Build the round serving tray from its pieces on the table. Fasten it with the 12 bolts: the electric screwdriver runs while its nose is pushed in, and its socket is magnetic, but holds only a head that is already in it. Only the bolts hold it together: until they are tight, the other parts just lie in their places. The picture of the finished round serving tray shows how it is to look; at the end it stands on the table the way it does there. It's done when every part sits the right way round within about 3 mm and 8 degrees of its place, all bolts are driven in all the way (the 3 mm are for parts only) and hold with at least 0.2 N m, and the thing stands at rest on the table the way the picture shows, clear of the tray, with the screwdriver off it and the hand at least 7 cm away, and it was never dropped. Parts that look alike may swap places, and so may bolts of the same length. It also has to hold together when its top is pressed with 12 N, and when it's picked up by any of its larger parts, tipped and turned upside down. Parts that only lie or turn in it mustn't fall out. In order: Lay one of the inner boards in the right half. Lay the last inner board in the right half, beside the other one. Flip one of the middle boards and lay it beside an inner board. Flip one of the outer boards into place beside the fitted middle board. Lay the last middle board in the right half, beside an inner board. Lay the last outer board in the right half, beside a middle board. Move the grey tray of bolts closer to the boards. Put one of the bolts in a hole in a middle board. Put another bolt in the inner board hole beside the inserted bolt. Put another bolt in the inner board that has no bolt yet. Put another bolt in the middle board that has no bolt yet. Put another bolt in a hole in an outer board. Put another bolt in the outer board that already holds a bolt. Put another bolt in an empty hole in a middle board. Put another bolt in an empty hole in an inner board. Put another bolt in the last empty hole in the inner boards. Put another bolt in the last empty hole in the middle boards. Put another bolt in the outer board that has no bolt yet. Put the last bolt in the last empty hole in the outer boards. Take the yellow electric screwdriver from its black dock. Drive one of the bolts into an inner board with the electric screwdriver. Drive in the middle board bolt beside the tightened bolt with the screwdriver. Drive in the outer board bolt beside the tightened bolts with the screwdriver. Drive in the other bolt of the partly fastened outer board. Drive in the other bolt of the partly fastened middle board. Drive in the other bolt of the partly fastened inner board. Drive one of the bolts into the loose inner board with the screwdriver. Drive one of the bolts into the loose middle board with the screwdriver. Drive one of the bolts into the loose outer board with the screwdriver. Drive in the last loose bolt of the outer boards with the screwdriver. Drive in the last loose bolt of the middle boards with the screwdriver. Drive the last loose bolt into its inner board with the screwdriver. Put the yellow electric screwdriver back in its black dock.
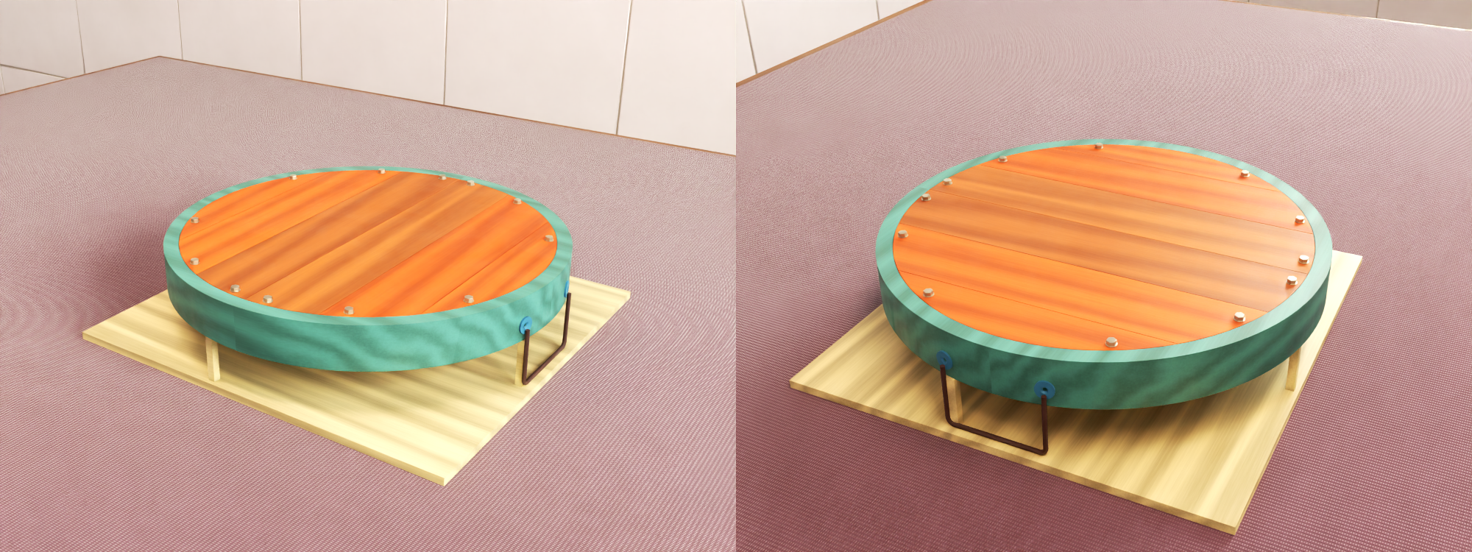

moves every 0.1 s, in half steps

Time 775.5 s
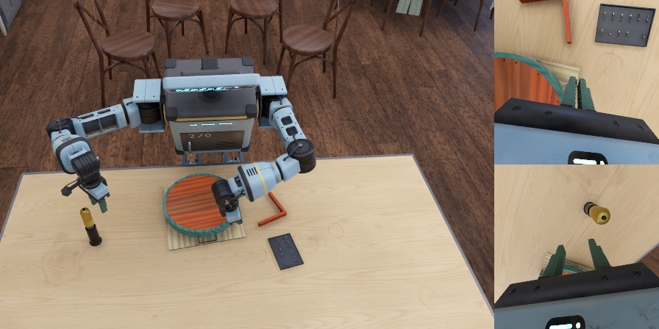C546 R375817501500600501423500564044e333785561 L497847512525595516519512402006e553780533

L405498554496504528500
L407498554495506526500
L407496554493506527500
L405498554493506527500
L407500554493506527500
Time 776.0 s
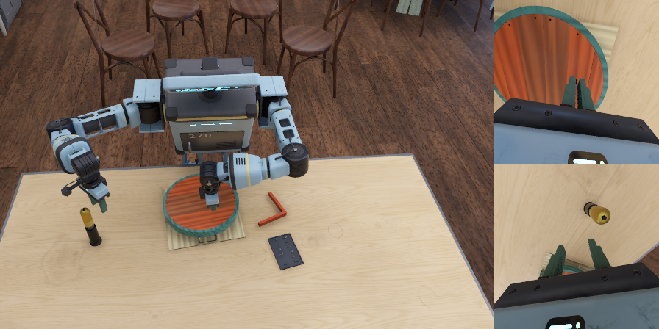C546 R375817501500600501423500564044e333785561 L471846527501600509511509401006e547784531

L407500554493506527500
L408500556493504527500
L410502555492506529500e459516495
L411504553492506529500
L416504549491506527500
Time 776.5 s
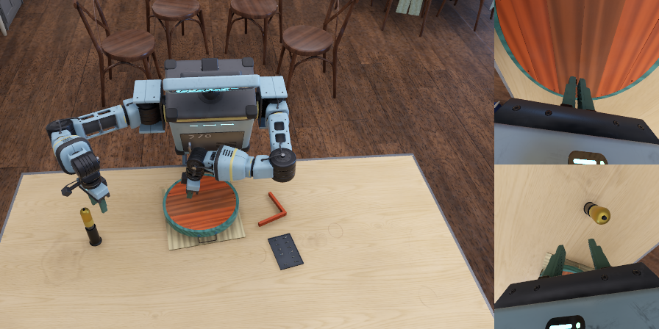C546 R375817501500600501423500564044e333785561 L446847542476597503504504400006e535789530

L423506543489506526500
L436510537491504526500
L452512528492504523500
L464516521494504514500
L475522513
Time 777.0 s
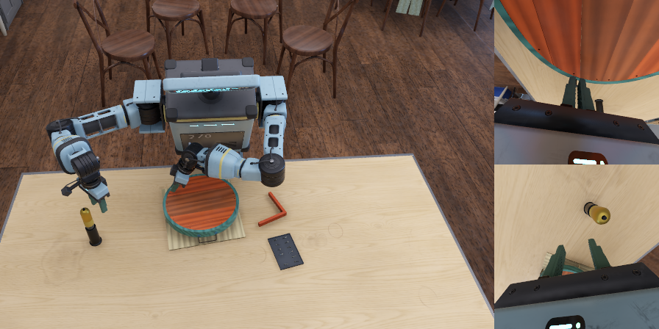C546 R375817501500600501423500564044e333785561 L430849551456590497499496400006e527796530

L483524507499500502500
L494520502
L500514500
hold
hold
